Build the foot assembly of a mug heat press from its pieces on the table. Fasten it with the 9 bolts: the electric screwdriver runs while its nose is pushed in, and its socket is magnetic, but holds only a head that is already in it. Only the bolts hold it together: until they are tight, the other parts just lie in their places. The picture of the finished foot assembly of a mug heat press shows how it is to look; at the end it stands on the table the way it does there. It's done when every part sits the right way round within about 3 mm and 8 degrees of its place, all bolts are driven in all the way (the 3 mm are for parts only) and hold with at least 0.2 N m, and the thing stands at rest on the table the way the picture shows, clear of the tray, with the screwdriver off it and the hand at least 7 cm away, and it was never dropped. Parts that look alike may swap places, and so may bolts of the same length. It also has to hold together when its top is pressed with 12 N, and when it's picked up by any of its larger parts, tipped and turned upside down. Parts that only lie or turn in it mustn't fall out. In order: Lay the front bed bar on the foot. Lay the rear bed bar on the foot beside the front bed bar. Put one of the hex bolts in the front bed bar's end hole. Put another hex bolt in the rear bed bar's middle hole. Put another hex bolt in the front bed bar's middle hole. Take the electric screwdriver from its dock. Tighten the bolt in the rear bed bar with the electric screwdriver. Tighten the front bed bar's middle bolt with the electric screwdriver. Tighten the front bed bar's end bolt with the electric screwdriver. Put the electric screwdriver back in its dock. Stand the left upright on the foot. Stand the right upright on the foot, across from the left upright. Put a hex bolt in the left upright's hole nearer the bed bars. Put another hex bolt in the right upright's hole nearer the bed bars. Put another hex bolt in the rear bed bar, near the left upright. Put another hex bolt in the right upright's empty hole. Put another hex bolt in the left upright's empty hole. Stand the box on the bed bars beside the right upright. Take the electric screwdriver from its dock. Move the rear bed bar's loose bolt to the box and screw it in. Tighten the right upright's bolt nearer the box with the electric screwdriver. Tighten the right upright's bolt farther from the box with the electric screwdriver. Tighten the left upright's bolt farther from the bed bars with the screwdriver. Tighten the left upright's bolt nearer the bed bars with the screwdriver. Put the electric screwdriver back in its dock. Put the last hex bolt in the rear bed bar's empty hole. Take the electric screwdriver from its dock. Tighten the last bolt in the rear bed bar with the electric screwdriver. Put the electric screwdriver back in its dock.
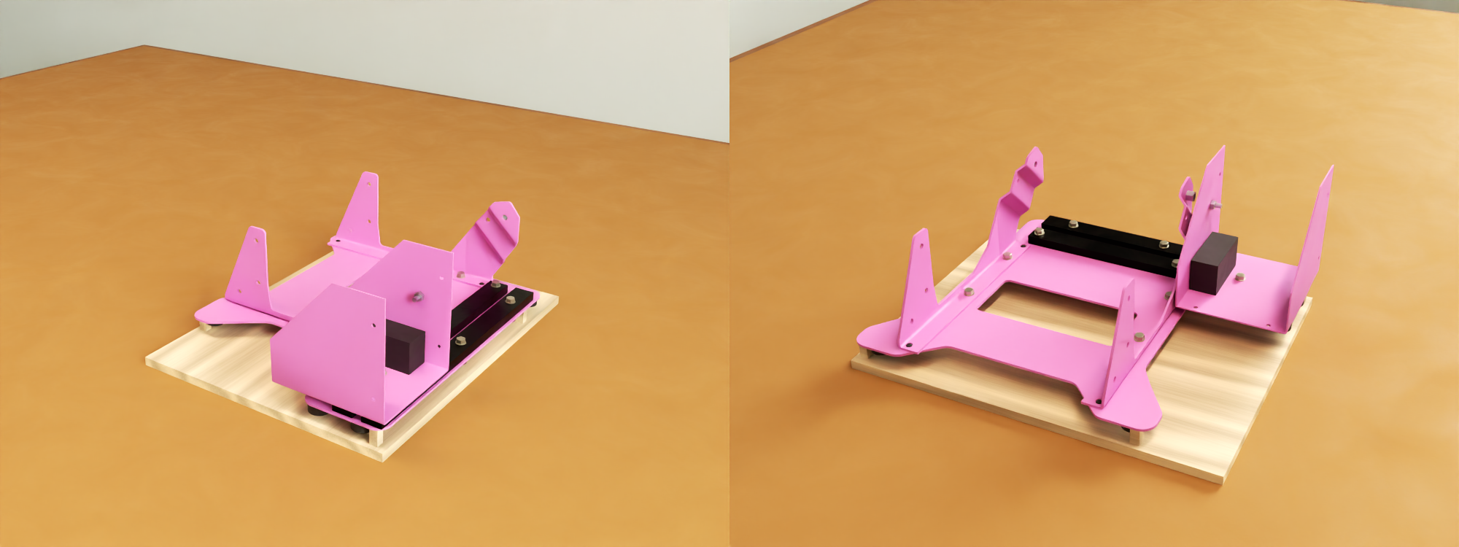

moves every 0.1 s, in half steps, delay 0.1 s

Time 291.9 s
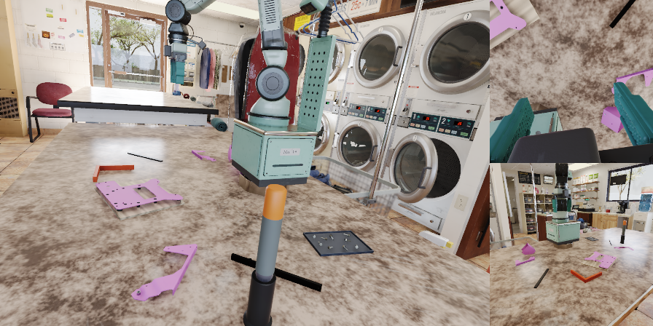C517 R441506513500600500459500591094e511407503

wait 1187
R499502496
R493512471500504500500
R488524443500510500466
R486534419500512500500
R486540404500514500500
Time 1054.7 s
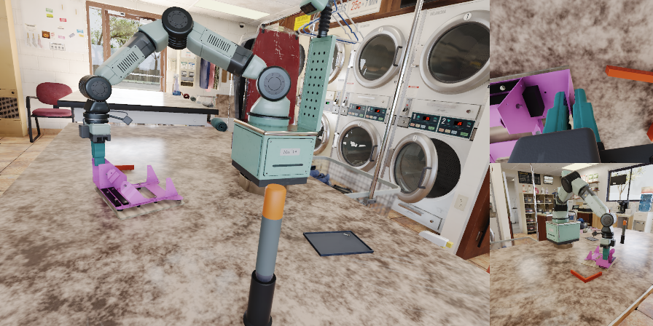C517 R395572456500600499433501574016e444462497

hold
R500496500
R500486500
R500474500
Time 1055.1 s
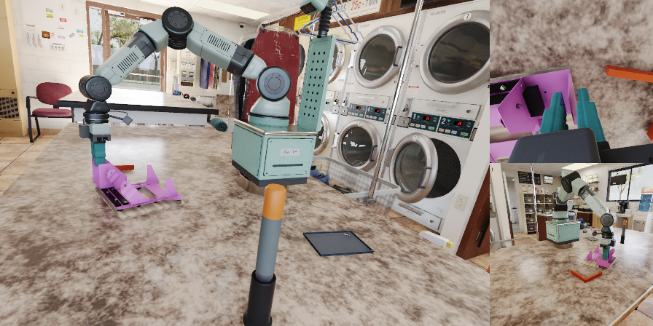C517 R395572456500600499433501574016e444462497

R500464500
R500458500
R500460502
R500472502
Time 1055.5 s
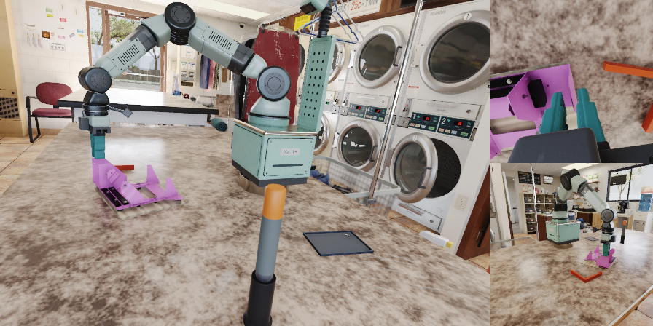C517 R395565456500600499433501574016e446457498

R500486500
hold
hold
hold
hold
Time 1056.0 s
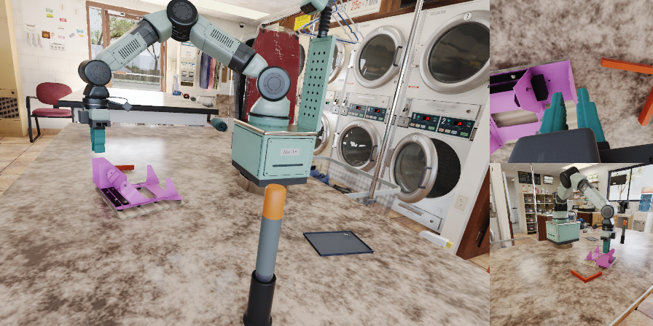C517 R395562456500600499433501574016e447455499

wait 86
R516490483500502500500
R538478462500504500538
R558470442500504500500
R568470433500504500500
R573472428500504500500
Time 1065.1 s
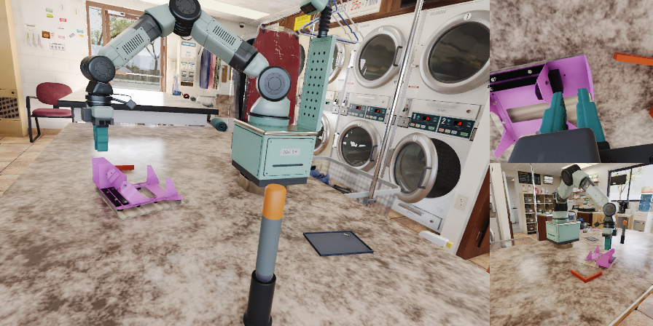C517 R402558450500600499434501575017e450450495

R574472424500506500500e527468460
R574472426500506498500
R575470428500506498500
R577468429500506498500
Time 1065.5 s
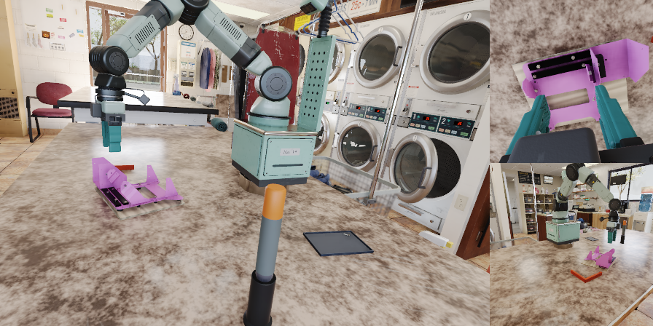C517 R417552435500600499437501578054e456443486

R576466431500506500500
R577464431500506500500
R576466435500506500500
R576466431500506498500
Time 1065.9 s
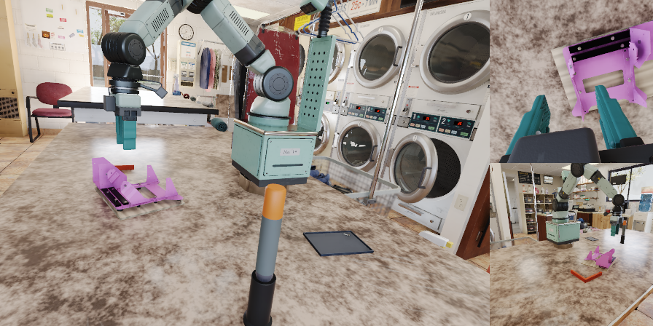C517 R433545420500600499441501581054e464436477

R574464426500506498500
R574468424500506500500
R575474423500506500500e530496455
R579476422500506500500
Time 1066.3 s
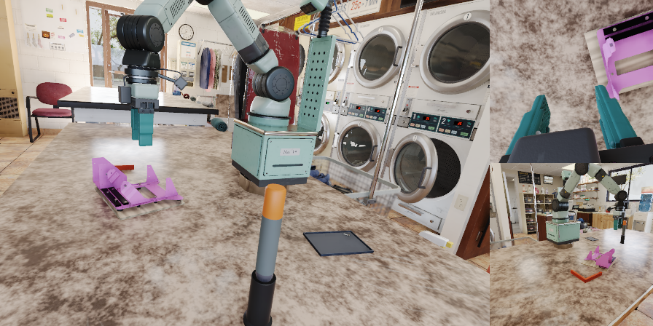C517 R448538405500600499444501583054e472432468

R577476423500506498500
R579474420500506500500
R574476424500506500500
R577476423500506500500
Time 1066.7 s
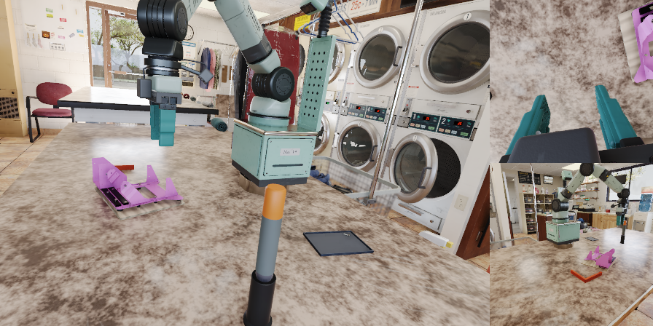C517 R464533389500600499448501586054e479432459

R579480422500506498500
R579486422500506500500e529524445
R579490420500506500500
R581490420500506500500
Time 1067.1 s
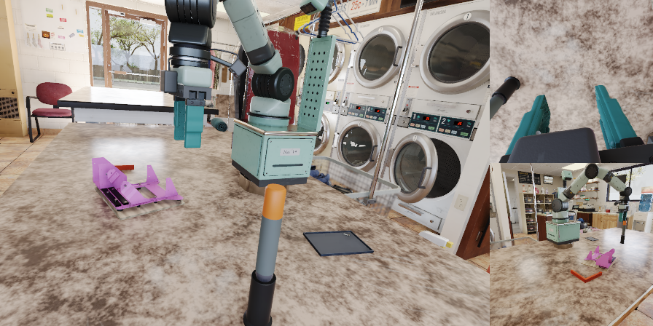C517 R481528373500600500452500588054e486435448

R581486420500506500500
R583486421
R579488429498504500500
R579490430498506500500
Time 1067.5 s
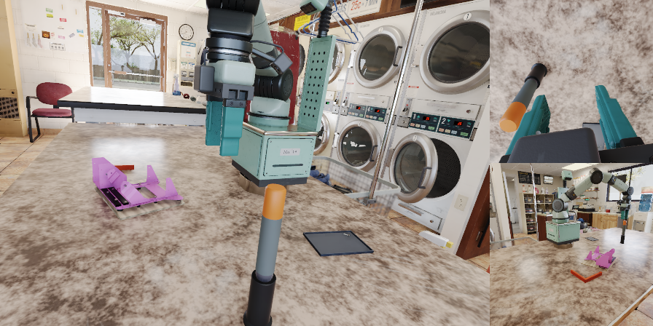C517 R498526357500600500455500590054e496443435

R579490430500506500500
R568506442
R549528459500502500500
R527544477
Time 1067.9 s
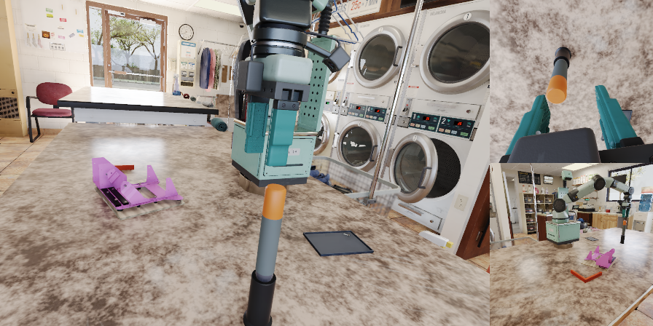C517 R514525343500600500459500591054e507452424

R514546490
R501532498
hold
hold
